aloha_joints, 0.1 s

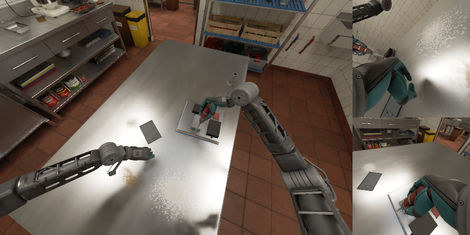R joints 46 37 -36 98 64 -84 29, 562 -148 958, -31 28 -91, 93 31 -22, 27, tips 15 25 124, 24 66 125, 6 67 125, -10 43 56. L joints 47 68 -81 122 76 -34 -48, 395 169 792, 27 -2 -96, -1 100 -2, 2, tips 17 -35 106, 18 -59 108, 6 -43 74, -10 -40 66. Torso joints 325. Base. Head 0 58. Camera 229 0 1475, 52 0 -85, 0 -100 0
[0.820, 1.192, -1.407, 2.122, 1.324, -0.588, -0.838, 0.02, 0.017, -0.035, 0.106, 0.018, -0.059, 0.108, 0.006, -0.043, 0.074, -0.010, -0.040, 0.066, 0.795, 0.639, -0.631, 1.710, 1.121, -1.463, 0.512, 0.28, 0.015, 0.025, 0.124, 0.024, 0.066, 0.125, 0.006, 0.067, 0.125, -0.010, 0.043, 0.056, 0.325, 0.000, 0.000, 0.000, 0.001, 1.019]

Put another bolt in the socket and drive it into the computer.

[0.793, 1.182, -1.376, 2.129, 1.134, -0.579, -0.543, 0.01, 0.017, -0.035, 0.107, 0.018, -0.060, 0.108, 0.006, -0.043, 0.074, -0.010, -0.040, 0.066, 0.833, 0.691, -0.644, 1.729, 1.028, -1.463, 0.485, 0.13, 0.019, 0.056, 0.113, 0.021, 0.050, 0.120, 0.006, 0.054, 0.121, -0.010, 0.043, 0.056, 0.325, 0.000, 0.000, 0.000, 0.001, 1.020]
